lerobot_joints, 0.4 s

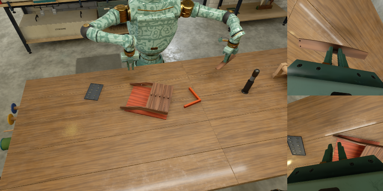R joints 106 53 -90 115 -123 111 -153, 470 -229 162, 1 0 -100, 0 100 0, 17. L joints 83 71 -62 96 128 -124 99, 495 442 159, 0 0 -100, -54 84 -1, 17. Torso joints 234. Base. Camera 1472 -312 1068, -63 11 -77, 17 99 0
{"right_j1.pos": 105.6, "right_j2.pos": 52.7, "right_j3.pos": -90.1, "right_j4.pos": 115.2, "right_j5.pos": -123.4, "right_j6.pos": 110.9, "right_j7.pos": -153.4, "right_grip.pos": 15, "left_j1.pos": 82.7, "left_j2.pos": 71.0, "left_j3.pos": -62.0, "left_j4.pos": 96.5, "left_j5.pos": 127.6, "left_j6.pos": -123.6, "left_j7.pos": 99.2, "left_grip.pos": 15, "t1.pos": 234.1, "forward.pos": 0.0, "left.pos": 0.0, "turn_left.pos": 0.0}

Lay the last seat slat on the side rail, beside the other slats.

{"right_j1.pos": 105.6, "right_j2.pos": 52.8, "right_j3.pos": -90.1, "right_j4.pos": 115.3, "right_j5.pos": -123.4, "right_j6.pos": 110.8, "right_j7.pos": -153.4, "right_grip.pos": 15, "left_j1.pos": 90.6, "left_j2.pos": 62.7, "left_j3.pos": -69.5, "left_j4.pos": 101.8, "left_j5.pos": 130.6, "left_j6.pos": -125.3, "left_j7.pos": 133.0, "left_grip.pos": 0, "t1.pos": 234.0, "forward.pos": 0.0, "left.pos": 0.0, "turn_left.pos": 0.0}
